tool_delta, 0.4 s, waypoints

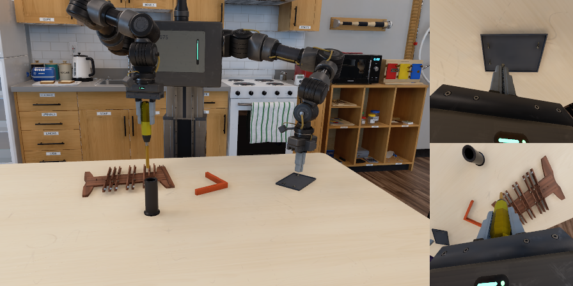R -217 248 1144, 1 100 0, -98 1 19, 29. L 316 437 1242, -4 100 -1, 79 4 62, 2. Base. Camera 503, 1 27 96, 100 -2 0

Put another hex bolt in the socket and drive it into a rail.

R500501499501500499471 L521451434515502559498 B500500500
